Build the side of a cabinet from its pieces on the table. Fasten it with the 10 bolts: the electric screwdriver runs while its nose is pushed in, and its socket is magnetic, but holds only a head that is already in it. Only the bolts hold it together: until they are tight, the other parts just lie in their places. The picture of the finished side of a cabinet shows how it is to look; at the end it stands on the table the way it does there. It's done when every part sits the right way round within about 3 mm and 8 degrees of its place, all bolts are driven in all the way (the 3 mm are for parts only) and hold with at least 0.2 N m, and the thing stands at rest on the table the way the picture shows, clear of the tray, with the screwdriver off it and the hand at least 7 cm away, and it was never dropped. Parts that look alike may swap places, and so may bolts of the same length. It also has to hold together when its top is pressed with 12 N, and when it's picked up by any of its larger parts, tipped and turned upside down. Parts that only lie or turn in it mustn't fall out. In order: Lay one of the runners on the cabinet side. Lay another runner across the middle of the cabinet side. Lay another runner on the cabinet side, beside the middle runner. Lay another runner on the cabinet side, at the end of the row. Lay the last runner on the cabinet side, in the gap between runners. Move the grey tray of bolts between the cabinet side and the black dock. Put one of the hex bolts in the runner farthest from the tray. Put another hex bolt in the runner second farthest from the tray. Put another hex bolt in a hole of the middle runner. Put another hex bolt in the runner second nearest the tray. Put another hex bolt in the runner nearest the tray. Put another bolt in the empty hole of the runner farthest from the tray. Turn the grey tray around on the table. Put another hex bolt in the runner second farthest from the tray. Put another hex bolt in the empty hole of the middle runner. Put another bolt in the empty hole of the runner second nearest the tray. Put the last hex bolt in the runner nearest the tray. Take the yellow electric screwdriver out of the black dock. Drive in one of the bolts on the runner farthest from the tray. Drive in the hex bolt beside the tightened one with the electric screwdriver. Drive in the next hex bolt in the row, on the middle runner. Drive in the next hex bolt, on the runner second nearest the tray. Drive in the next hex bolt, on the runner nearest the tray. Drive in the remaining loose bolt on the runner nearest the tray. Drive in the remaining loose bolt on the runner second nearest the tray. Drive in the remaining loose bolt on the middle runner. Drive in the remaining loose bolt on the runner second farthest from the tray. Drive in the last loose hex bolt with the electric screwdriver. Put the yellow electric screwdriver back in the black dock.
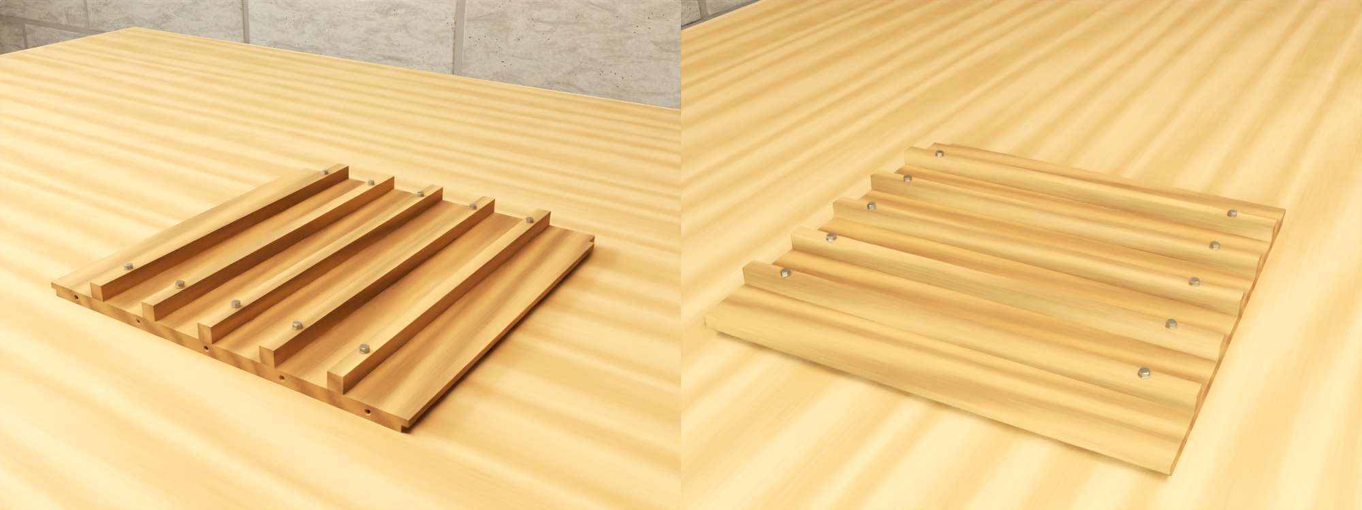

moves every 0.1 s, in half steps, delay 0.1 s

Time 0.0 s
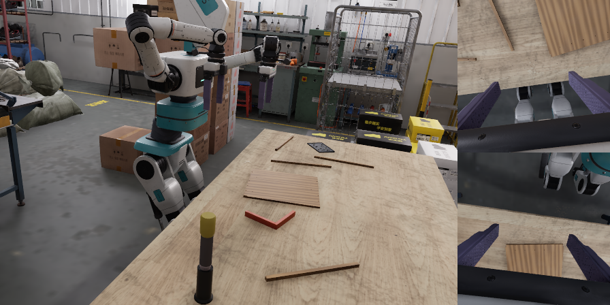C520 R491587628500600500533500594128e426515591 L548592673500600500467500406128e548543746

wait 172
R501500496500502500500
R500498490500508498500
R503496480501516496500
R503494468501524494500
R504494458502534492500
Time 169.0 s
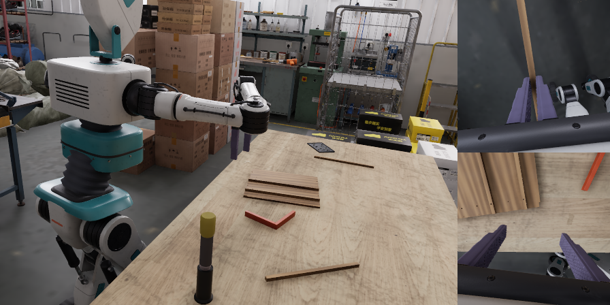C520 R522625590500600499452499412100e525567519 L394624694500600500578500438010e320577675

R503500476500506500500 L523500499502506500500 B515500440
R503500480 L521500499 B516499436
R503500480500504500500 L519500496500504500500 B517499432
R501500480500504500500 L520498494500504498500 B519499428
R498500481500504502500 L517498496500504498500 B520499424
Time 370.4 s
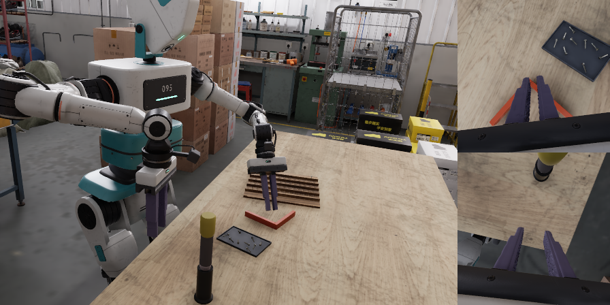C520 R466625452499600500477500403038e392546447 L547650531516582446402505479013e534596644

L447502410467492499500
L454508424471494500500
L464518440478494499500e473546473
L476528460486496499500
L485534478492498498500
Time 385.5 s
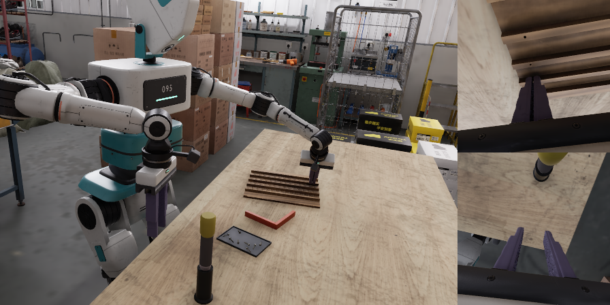C520 R466625452499600500477500403038e392546447 L601659618510586550402500519002e542582635

hold
hold
hold
hold
hold
hold
hold
hold
hold
hold
L500500502500498500500
hold
L500500502
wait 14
L502500499
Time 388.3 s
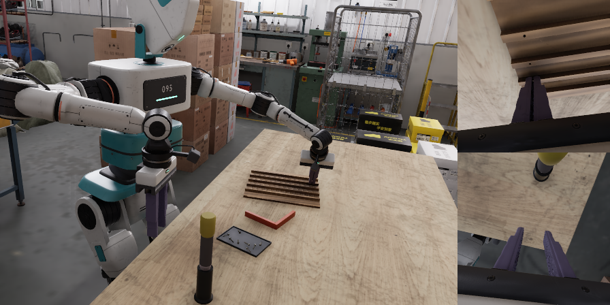C520 R466625452499600500477500403038e392546447 L601659619509586550402500518002e542582635

hold
L500502498
hold
L500500500
hold
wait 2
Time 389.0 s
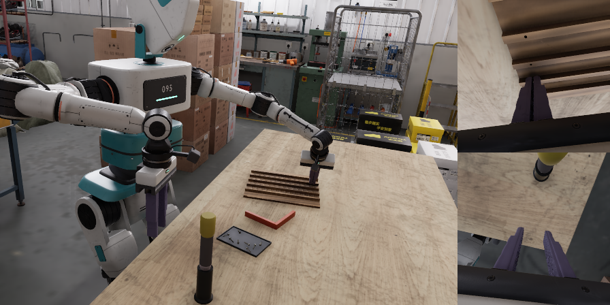C520 R466625452499600500477500403038e392546447 L601659618509586550402500518002e542583634

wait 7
L500502500
L498506501
hold
L498504501
hold
hold
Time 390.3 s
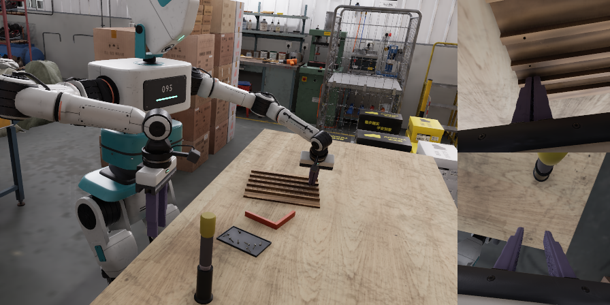C520 R466625452499600500477500403038e392546447 L601660619509586550402500518002e542583635

hold
hold
hold
hold
hold
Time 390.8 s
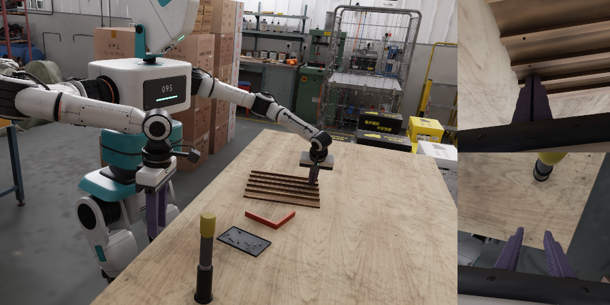C520 R466625452499600500477500403038e392546447 L601660619509586550402500518002e541583635

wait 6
L500500500500500500515
L500500500500500500511
hold
hold
hold
hold
hold
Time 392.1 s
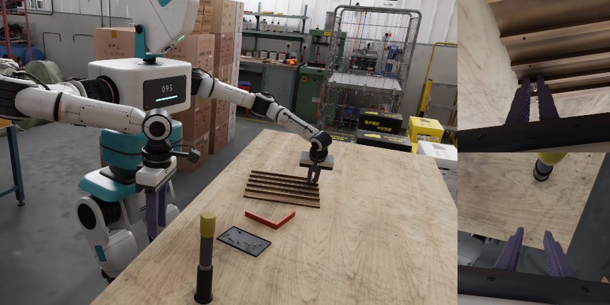C520 R466625452499600500477500403038e392546447 L601660619509586550402500518013e542583635

hold
hold
hold
hold
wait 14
L501494496
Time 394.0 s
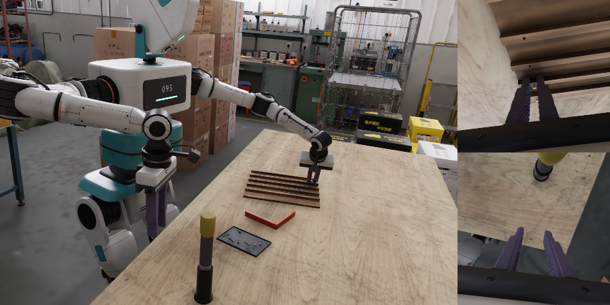C520 R466625452499600500477500403038e392546447 L601660619509586550402500518013e542583635

L500486492
L495476485
L492468480498498500500
L482468469492496498500
L471474456486494499500
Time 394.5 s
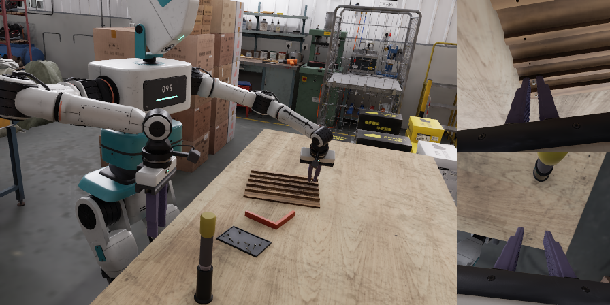C520 R466625452499600500477500403038e392546447 L600654615509587549401501517013e542581634

L458484443480492497500e499490520
L448492433474488496500
L439496426472486496500
L436498422470488495500
L435498417470488497500
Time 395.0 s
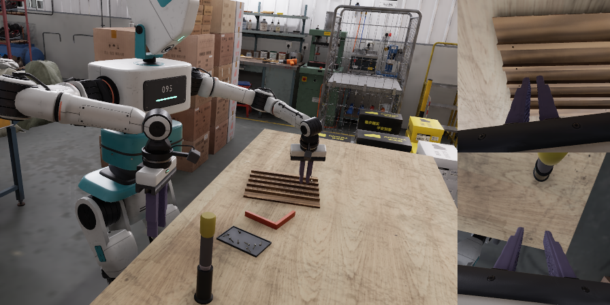C520 R466625452499600500477500403038e392546447 L586651597510595530401508507013e541580641

L435496417470486497500
L435498415468486497500
L435500417468488497500e493510511
L436500420470488495500
L436502422470486495500
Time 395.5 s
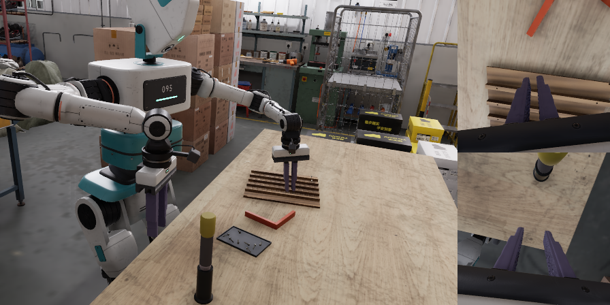C520 R466625452499600500477500403038e392546447 L569650574513599503401513492013e539583645

L437500418470488497500
L439498416468488497500
L439498416468488495500
L438498420470488495500
L438498420470488495500e495528478
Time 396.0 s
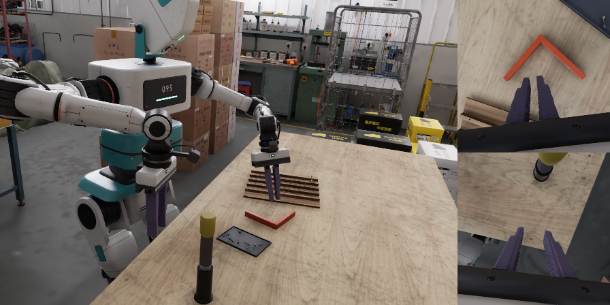C520 R466625452499600500477500403038e392546447 L551650552519595476404513476013e537589643

L439500418468488495500
L439502418468488495500
L438500420468488495500
L438500422468488495500
L438502422470486495500
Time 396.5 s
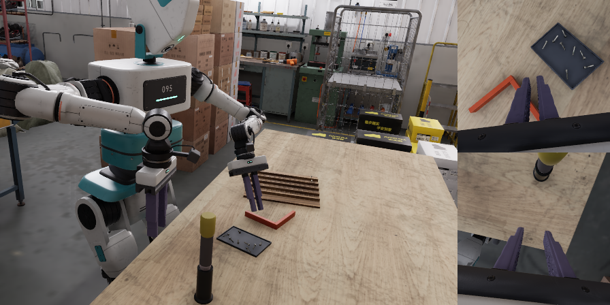C520 R466625452499600500477500403038e392546447 L536650532527585455408510463013e534600635

L437502424470488495500e469552450
L440500429470488495500
L448508439474490496500
L460520450479492495500
L475530466486494497500
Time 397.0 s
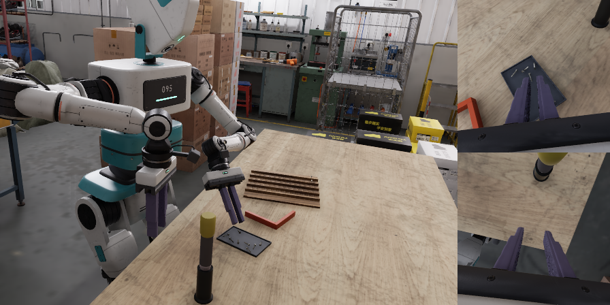C520 R466625452499600500477500403038e392546447 L519651511537568437413501450013e525615622

L486534480492498498500
L494532490496500499500
L499526498
L500516500
hold
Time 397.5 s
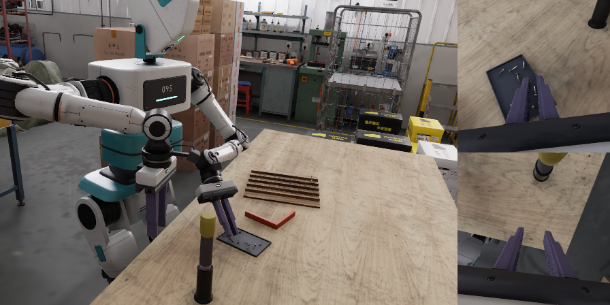C520 R466625452499600500477500403038e392546447 L516659507540564434415500448013e518621620

hold
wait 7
L500502500
L502508500e504496499
L502512499
L502510499
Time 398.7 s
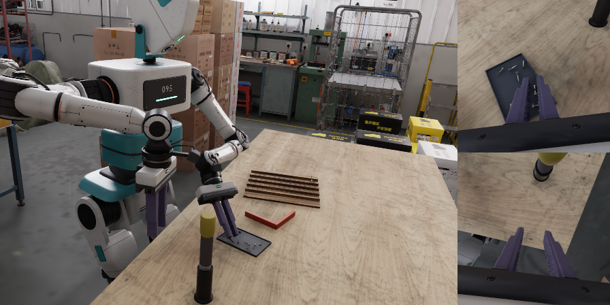C520 R466625452499600500477500403038e392546447 L516660507540564434415500448013e518621620

L498506500
L500504500
L500504500
L500504502
L500504502
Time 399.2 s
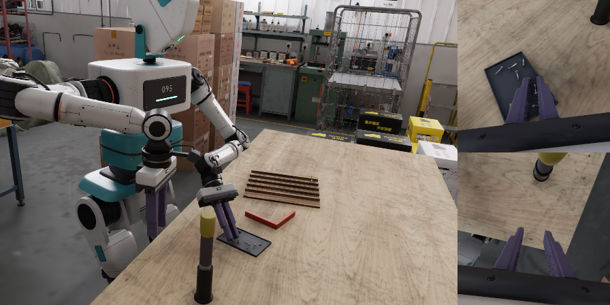C520 R466625452499600500477500403038e392546447 L517662506540564434414500448013e518621620

L500504500
hold
L500502500
L500504498
L500506500
L500508500
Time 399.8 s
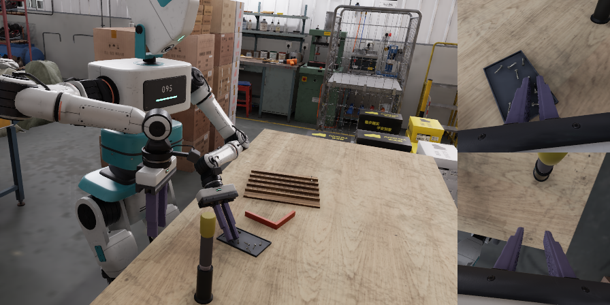C520 R466625452499600500477500403038e392546447 L517663506540564434414500448013e518621620

L500500500500500500500
hold
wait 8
L500502502
L500502502500500500487
hold
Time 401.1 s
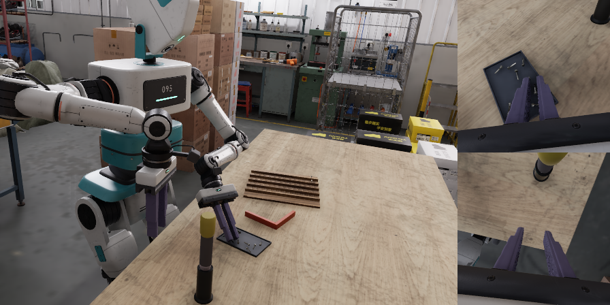C520 R466625452499600500477500403038e392546447 L517663506540564434414500448013e518622620

hold
hold
hold
hold
hold
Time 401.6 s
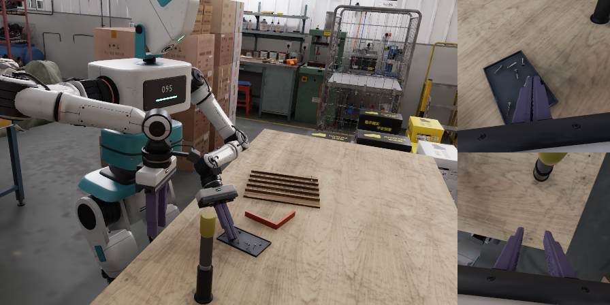C520 R466625452499600500477500403038e392546447 L516663506540564434415500448001e518622620

hold
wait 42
L502498500502500500500
L505484503504500501500
L510470510506502501500
L521466523510504502500
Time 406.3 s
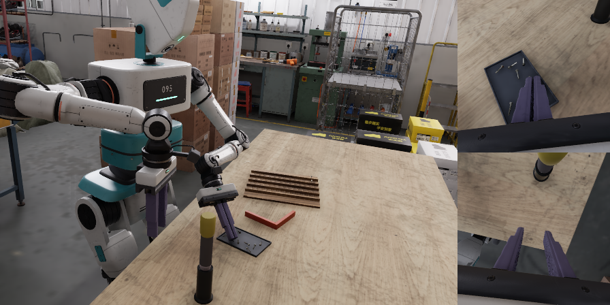C520 R466625452499600500477500403038e392546447 L517661507540565435414500448002e519621620

L534468539516506504500
L547476554524510503500
L557484564530512505500e552436534
L562492570531514507500
L563494572533514508500
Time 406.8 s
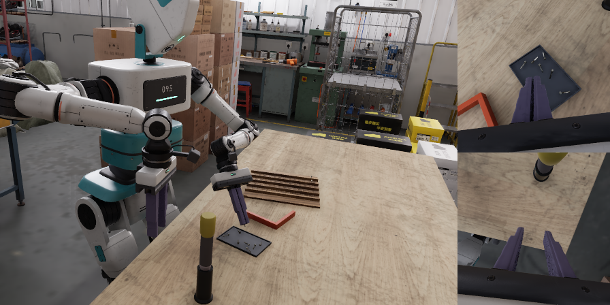C520 R466625452499600500477500403038e392546447 L527654519533576445411506455002e529609627

L563496574534514506500
L561496574532514505500
L561496576532512505500
L562494578534512506500
L564494578534514506500
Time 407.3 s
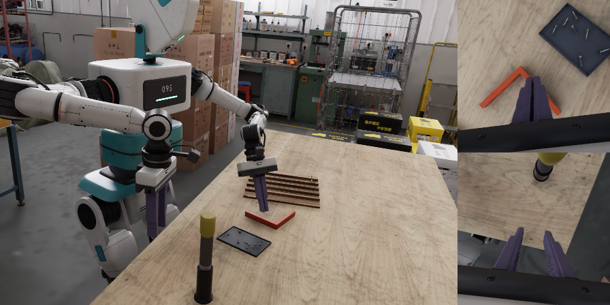C520 R466625452499600500477500403038e392546447 L544653539522592466405512470002e537595636

L564494578534514506500
L563494576534512506500
L563494574532512505500
L563494574532514505500e512470494
L564494576534514504500
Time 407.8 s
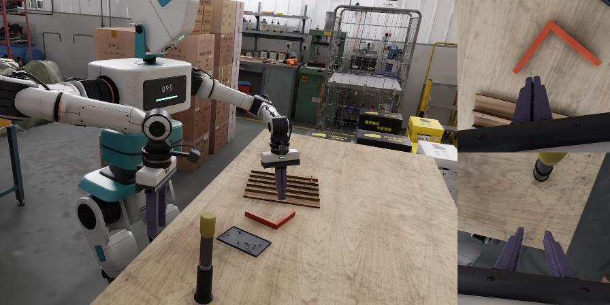C520 R466625452499600500477500403038e392546447 L562651560513599494402512487002e540586638

L566496577534514504500
L566498577532514505500
L567498575532514505500
L567498573532514503500
L567498573532514503500
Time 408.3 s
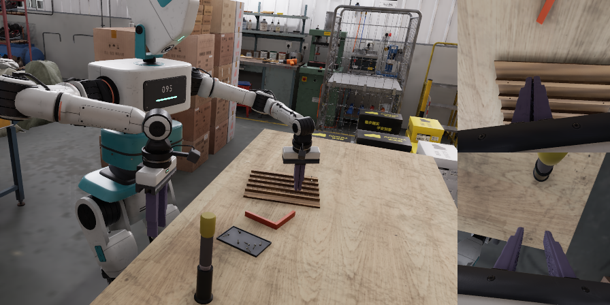C520 R466625452499600500477500403038e392546447 L580650581508597522400508503002e542581634

L564500570532512503500
L557506562528512502500
L546510550522510501500
L533518534516508500500
L520524521
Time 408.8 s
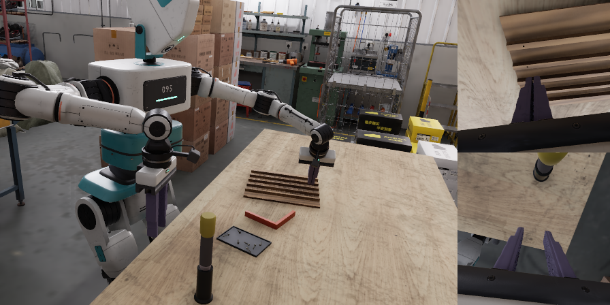C520 R466625452499600500477500403038e392546447 L596651599507588546401500515002e543579625

L508526510504502499500
L503520505
hold
hold
hold
